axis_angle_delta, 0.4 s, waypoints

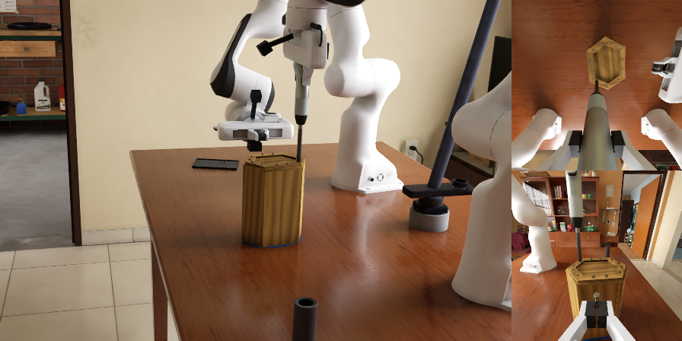R 426 -132 221, 0 100 -1, 100 0 0, 2. L 380 34 397, 1 0 -100, 0 -100 0, 31. Camera 860 1435 626, -25 -92 -29, -97 25 3

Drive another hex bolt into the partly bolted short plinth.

right position: 0.0 0.0 0.0; rotation: 0.71 -0.61 0.36 0.1; gripper: 0.3
left position: -0.1 0.0 0.8; rotation: 0.16 -0.84 -0.51 0.1; gripper: 2.2
